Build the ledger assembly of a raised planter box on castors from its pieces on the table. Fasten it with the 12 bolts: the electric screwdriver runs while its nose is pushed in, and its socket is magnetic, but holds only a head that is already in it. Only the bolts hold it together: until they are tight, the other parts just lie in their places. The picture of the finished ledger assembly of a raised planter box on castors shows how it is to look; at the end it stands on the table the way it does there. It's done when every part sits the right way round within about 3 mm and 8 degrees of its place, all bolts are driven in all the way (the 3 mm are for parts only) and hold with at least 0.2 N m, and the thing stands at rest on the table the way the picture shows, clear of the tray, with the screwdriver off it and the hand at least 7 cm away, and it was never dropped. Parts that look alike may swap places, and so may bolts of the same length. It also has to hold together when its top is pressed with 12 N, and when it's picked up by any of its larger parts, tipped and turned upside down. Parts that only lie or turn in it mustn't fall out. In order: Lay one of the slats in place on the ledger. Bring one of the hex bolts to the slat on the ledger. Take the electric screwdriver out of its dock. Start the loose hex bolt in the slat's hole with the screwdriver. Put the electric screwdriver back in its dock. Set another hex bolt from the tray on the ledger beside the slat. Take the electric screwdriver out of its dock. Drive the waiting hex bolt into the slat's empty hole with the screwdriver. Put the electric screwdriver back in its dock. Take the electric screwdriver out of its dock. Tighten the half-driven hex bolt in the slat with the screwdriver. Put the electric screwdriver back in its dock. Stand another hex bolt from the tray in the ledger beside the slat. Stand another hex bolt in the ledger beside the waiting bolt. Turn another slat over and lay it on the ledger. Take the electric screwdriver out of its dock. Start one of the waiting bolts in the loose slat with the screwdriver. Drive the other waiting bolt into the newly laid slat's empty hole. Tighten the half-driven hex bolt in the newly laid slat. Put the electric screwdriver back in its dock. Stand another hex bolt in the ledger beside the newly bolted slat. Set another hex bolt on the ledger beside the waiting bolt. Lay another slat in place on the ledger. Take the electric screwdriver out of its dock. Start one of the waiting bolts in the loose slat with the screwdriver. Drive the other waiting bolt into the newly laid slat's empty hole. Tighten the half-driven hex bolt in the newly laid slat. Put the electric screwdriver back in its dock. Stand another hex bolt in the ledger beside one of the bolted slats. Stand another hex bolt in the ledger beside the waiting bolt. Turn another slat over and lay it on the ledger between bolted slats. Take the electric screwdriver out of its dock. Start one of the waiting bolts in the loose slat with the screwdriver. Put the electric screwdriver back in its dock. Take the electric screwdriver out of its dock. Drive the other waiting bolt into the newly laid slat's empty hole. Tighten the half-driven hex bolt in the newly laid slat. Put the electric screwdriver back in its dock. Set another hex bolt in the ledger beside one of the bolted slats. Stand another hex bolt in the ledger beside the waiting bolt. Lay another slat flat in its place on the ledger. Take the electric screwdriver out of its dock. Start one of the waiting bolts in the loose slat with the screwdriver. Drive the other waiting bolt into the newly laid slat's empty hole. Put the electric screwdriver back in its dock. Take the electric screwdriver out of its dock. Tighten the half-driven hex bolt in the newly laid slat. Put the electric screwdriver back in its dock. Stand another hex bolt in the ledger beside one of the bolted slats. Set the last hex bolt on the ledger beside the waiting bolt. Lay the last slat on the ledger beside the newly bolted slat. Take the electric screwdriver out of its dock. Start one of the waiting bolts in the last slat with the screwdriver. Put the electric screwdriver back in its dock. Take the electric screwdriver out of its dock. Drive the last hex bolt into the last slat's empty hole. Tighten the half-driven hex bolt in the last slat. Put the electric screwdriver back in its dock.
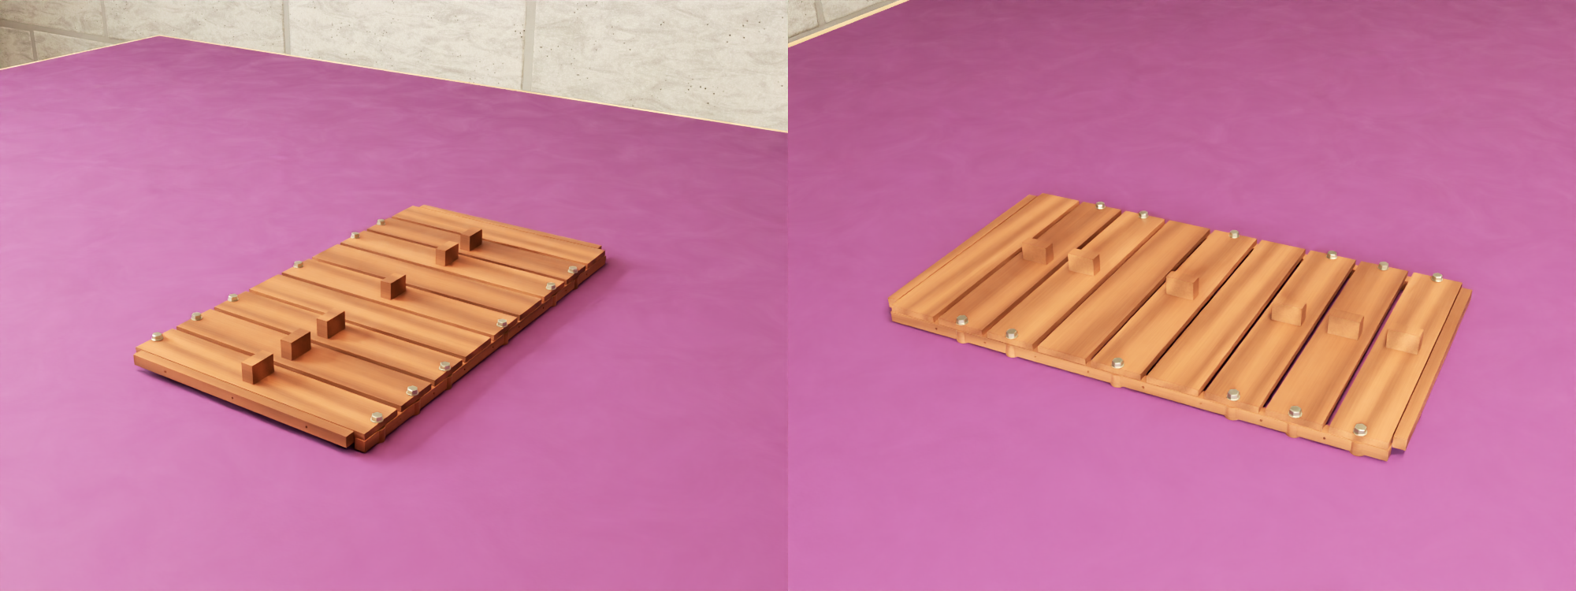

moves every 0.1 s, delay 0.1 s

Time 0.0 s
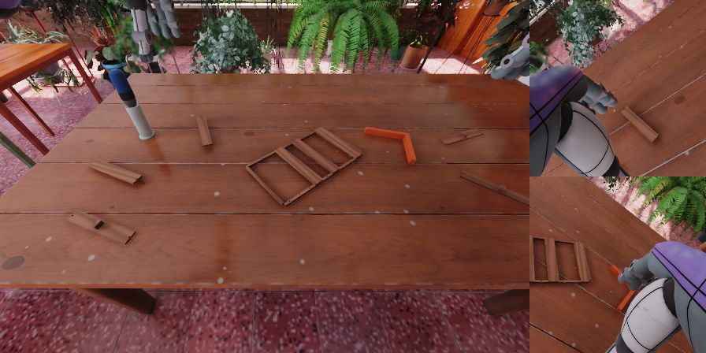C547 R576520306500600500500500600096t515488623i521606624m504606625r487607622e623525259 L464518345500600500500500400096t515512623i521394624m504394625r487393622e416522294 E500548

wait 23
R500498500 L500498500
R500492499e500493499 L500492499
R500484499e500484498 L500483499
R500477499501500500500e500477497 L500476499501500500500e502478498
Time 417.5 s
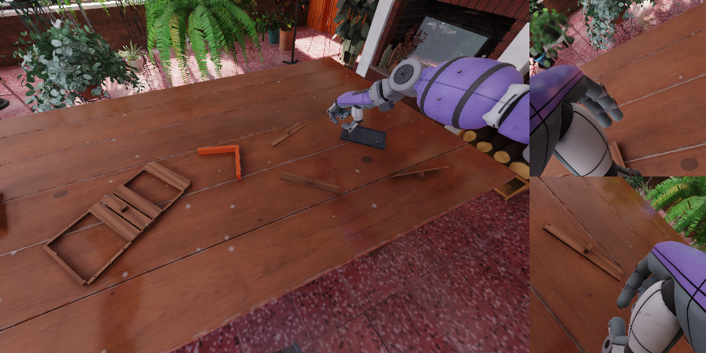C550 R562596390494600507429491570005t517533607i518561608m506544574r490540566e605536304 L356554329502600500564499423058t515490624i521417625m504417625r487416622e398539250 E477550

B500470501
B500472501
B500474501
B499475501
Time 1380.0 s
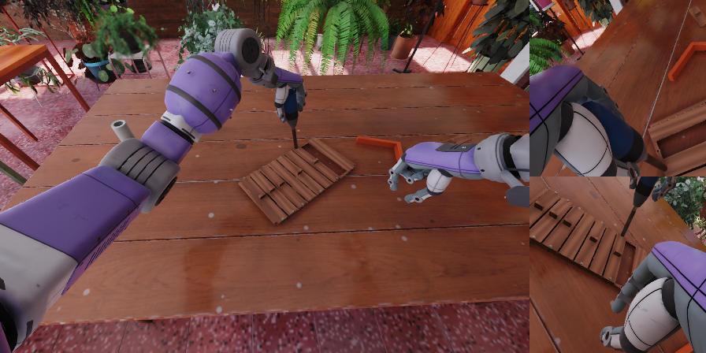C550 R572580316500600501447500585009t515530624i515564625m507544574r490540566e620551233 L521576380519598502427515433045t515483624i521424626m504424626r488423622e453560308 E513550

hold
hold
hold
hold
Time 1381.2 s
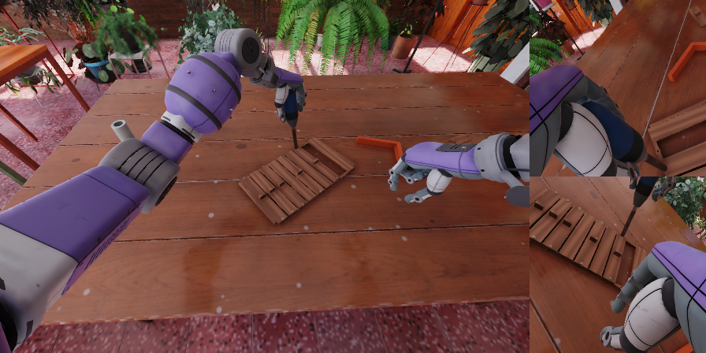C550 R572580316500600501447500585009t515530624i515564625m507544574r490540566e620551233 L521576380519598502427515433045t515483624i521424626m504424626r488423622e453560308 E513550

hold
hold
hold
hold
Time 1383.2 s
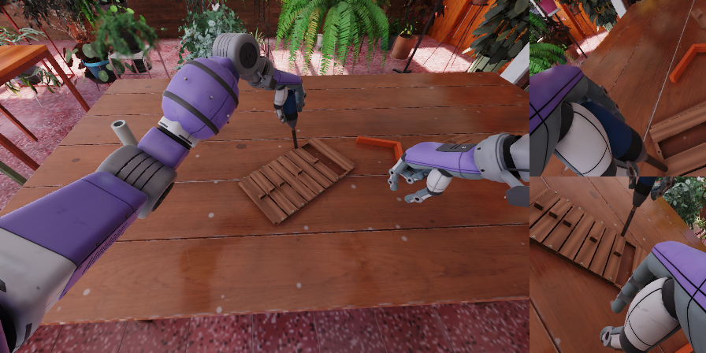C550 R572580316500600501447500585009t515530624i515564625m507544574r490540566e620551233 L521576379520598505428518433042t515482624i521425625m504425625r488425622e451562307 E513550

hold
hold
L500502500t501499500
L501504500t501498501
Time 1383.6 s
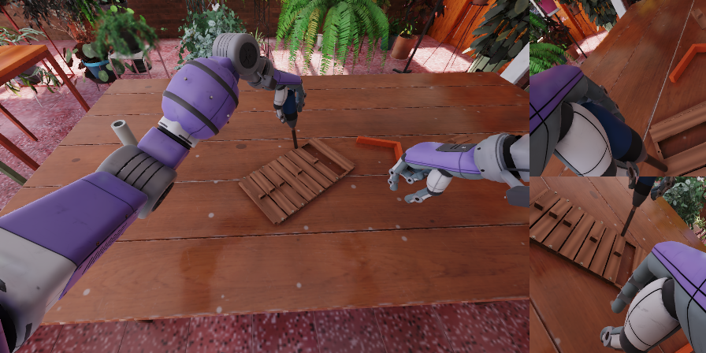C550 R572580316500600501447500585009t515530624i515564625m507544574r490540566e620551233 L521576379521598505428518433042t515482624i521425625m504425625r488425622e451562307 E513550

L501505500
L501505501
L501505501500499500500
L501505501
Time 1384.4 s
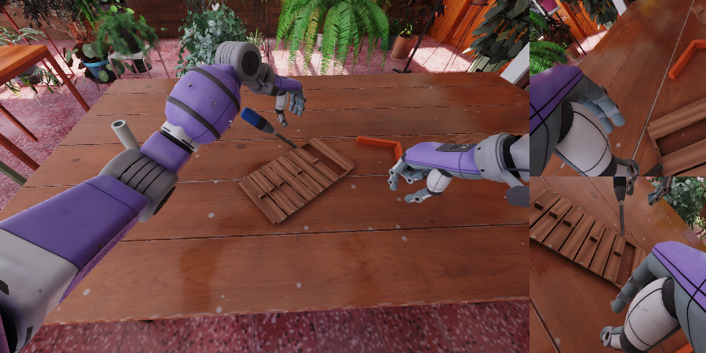C550 R572580316500600501447500585009t515530624i515564625m507544574r490540566e620551233 L521580379520598505429518432040t515480625i521425625m504425625r488425622e452563306 E513550

hold
Lm500499500r500502500
Lt500493499i500504499m500501500
Lt501484497i500509498m500504499r500504500
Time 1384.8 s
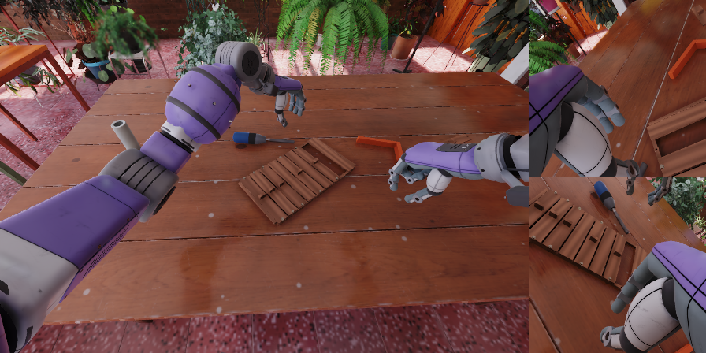C550 R572580316500600501447500585009t515530624i515564625m507544574r490540566e620551233 L521580379520598505429518432041t515481624i521425625m504425625r488426622e452563306 E513550

L500500500500501500500t502474493i500514497m500507498
Lt503470489i499517496m500510498
Lt502482494m500508499
Lt498521506i500490503m500498502
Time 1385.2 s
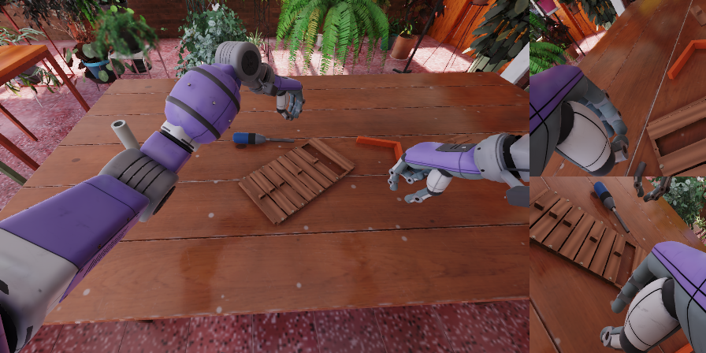C550 R572580316500600501447500585009t515530624i515564625m507544574r490540566e620551233 L521580379521598505428518433000t518452616i520442622m504434623r488429622e452563306 E513550

Lt497524508i501490503m500497502r500502500
Lt498520506m500497502
Lt499499502i501502501m500504501r500505500
Lt500495501i500503501r500506500
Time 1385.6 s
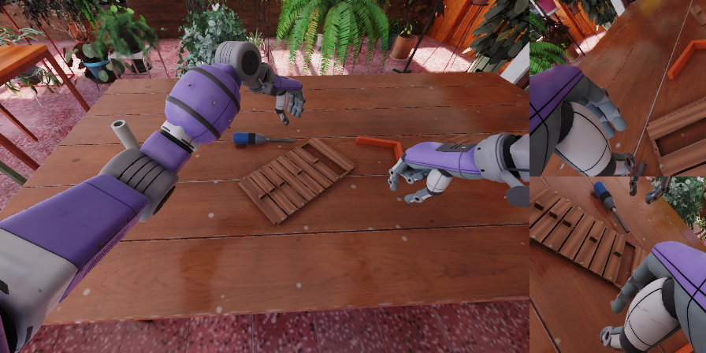C550 R572580316500600501447500585009t515530624i515564625m507544574r490540566e620551233 L521580379521598505428518433027t515474624i521432625m504432625r488431622e452563306 E513550

Lt500494500i500504500m500505500r500506500
Lt500495500i500506500m500506500r500506500
Lt500495500i500506500m500506500r500506500
Lt500496500i500505500m500506500r500506500
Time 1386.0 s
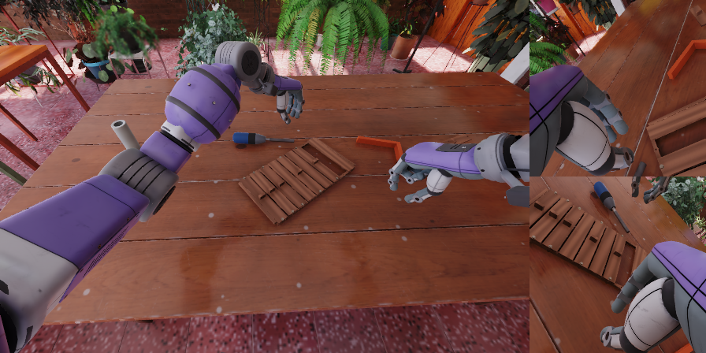C550 R572580316500600501447500585009t515530624i515564625m507544574r490540566e620551233 L521580379521598505428518433013t515466625i521438626m504439626r488439622e452563306 E513550

Lt500495500i500506500m500506500r500506500
Lt500495500i500506500m500506500r500506500
Lt500495500i500506500m500506500r500506500
Lt500498499m500502499
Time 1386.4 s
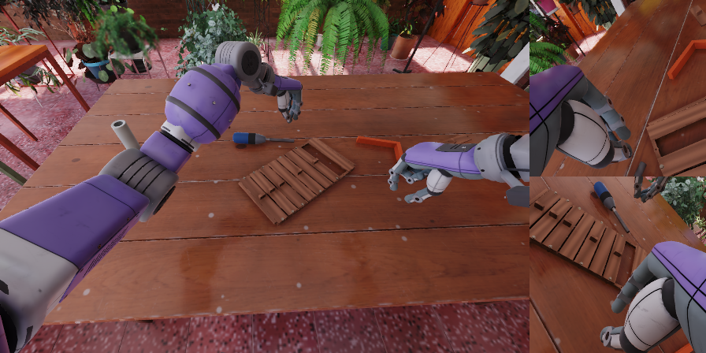C550 R572580316500600501447500585009t515530624i515564625m507544574r490540566e620551233 L521580379521598505428518433000t515460625i521445626m504446626r488446622e452563306 E513550

Lt501490497i499507498m500504499
Lt502479491i499513495m500506497
Lt504468484i498519491m501510495
Lt505467482i498521490m501510495
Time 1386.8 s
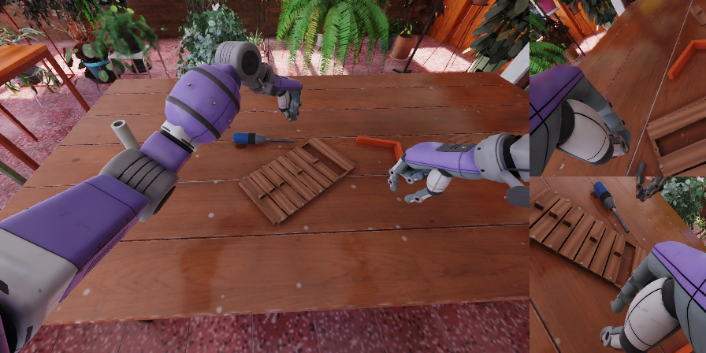C550 R572580316500600501447500585009t515530624i515564625m507544574r490540566e620551233 L521580379521598505428518433000t515455623i522448626m504450625r488449622e452563306 E513550

hold
Li497521489
hold
Lt505473485i498521490
Lt505472484
Li498521490
Lt505473485i498521490
Lm500509495
hold
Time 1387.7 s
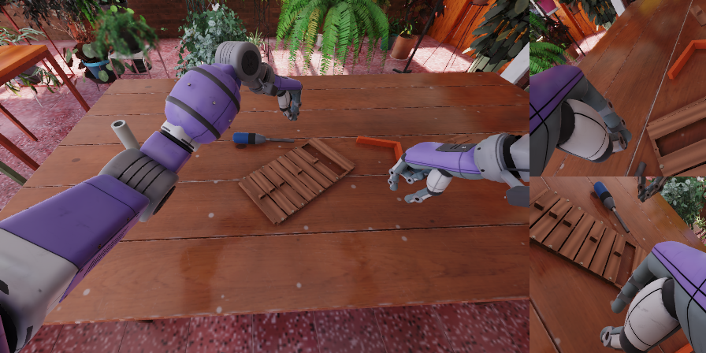C550 R572580316500600501447500585009t515530624i515564625m507544574r490540566e620551233 L521580379521598505428518433000t515452622i522447626m505450625r488449622e452563306 E513550

Lt504474486
Lt504474485m499509495
hold
Lt504475486i496519491
Lt504478488i497517492m501507496
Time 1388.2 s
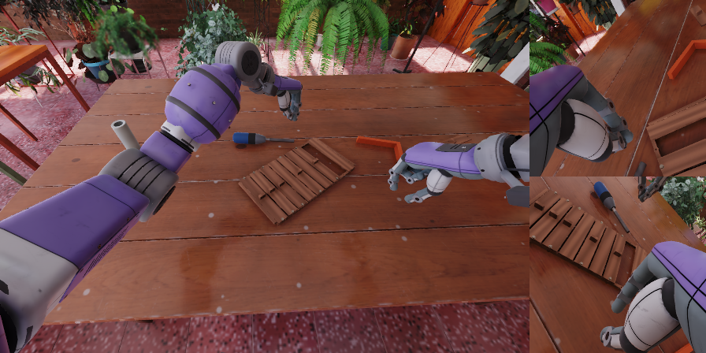C550 R572580316500600501447500585009t515530624i515564625m507544574r490540566e620551233 L521580379521598505428518433000t514451622i523448626m503451625r488449622e452563306 E513550

Lt504479489
hold
Lt505476487i500520491m501508496
hold
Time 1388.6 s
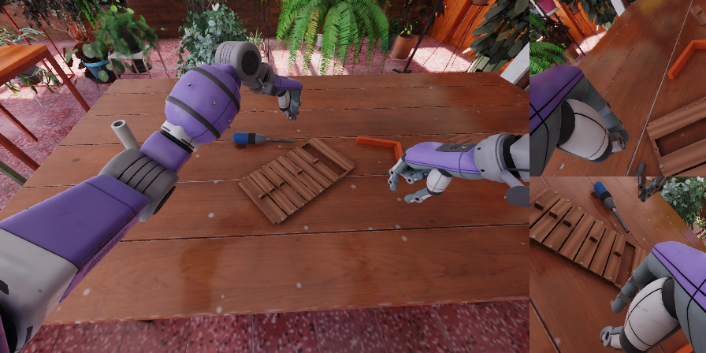C550 R572580316500600501447500585009t515530624i515564625m507544574r490540566e620551233 L521580379521598505428518433000t513451622i518446626m504451625r488449622e452563306 E513550

hold
Lt504480489i498518492m501507496
Lt504481490i497517492
Lt504480490
Lt505479489
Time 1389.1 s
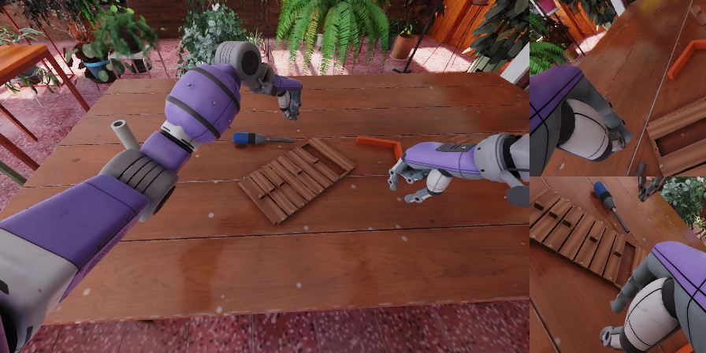C550 R572580316500600501447500585009t515530624i515564625m507544574r490540566e620551233 L521580379521598505428518433000t514451622i521448626m503451625r488449622e452563306 E513550

Lt504479489
Lt504481490i495511495
Lt504482490i495511494
Lt504484491i496512494
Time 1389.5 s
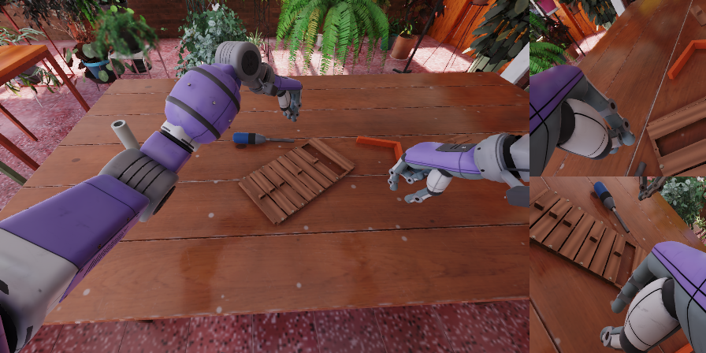C550 R572580316500600501447500585009t515530624i515564625m507544574r490540566e620551233 L521580379521598505428518433000t515446620i524453624m503451625r488449622e452563306 E513550

Lt504485492
Lt505483490i498514493
hold
hold
Lt506482489i500516492m503509495
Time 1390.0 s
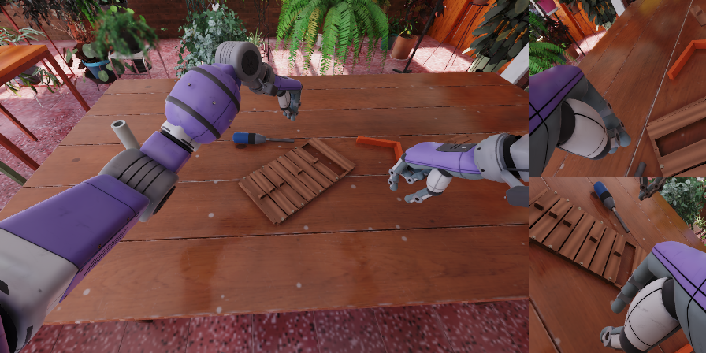C550 R572580316500600501447500585009t515530624i515564625m507544574r490540566e620551233 L521580379521598505428518433000t512445620i519451624m502449625r488449622e452563306 E513550

hold
Lt506481489m502510495
Lt506479487i498518491m501511494
hold
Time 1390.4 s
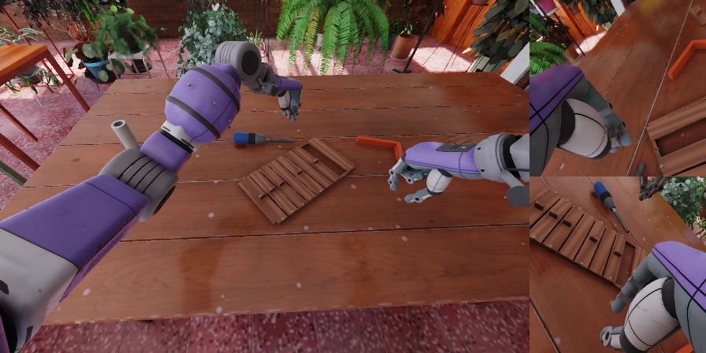C550 R572580316500600501447500585009t515530624i515564625m507544574r490540566e620551233 L521580379521598505428518433000t513445620i521452624m503450625r488449622e452563306 E513550

Lt505484491i498514493m503508496
Lt505487493i498511495m503506497
L500499500m502506497
L499493501500499500500t503494497i498507497m500504498r500498500
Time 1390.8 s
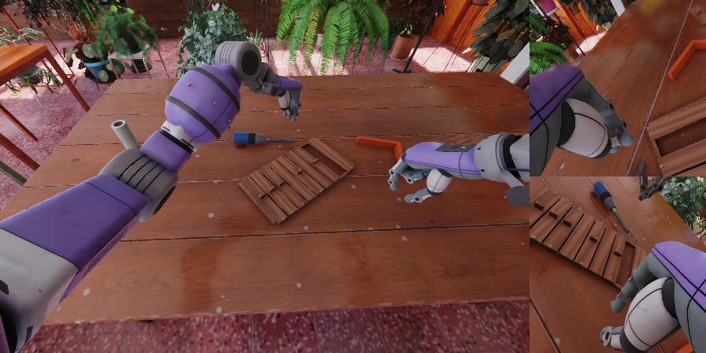C550 R572580316500600501447500585009t515530624i515564625m507544574r490540566e620551233 L521580379521598505428518433000t514445620i522452624m504450625r488450622e452563306 E513550

L498488502500498500500t502506502i499500499m500500499r500497500
L494493503499495501500t502520505i500490501m501491501r500492500
L490501504499492502500t502515505i500495501m500496500r500497500
L488507504499491502500t502521506i500490502m501492501r500494500
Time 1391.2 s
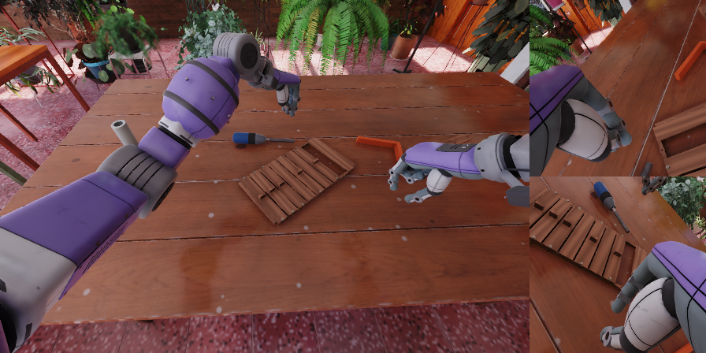C550 R572580316500600501447500585009t515530624i515564625m507544574r490540566e620551233 L520577380520598505431518430000t513445619i521451624m503449625r488446622e452562307 E513550

L488508505498490502500t502518506i500492502m501495501r500499500
L487508506498490502500t502523506i500487502m501490501r500493500
L485509507498489503500t501529506i500483502m500488501r500491500
L483510507498487503500t502533507i500480503m500483502r500488500
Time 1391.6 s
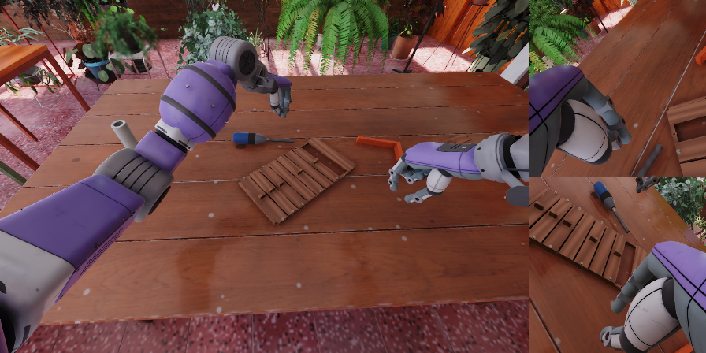C550 R572580316500600501447500585009t515530624i515564625m507544574r490540566e620551233 L514580382516599505442513419000t514446617i521450622m504446623r488439622e450563306 E513550

L481511509498484504500t502537508i501476504m499479503r500486500
L480511510498484504500t502526503i499480502m501483502r500488500
L480510510498484504500t500512500i499489500m501490500r500491500
L480511510497483504500
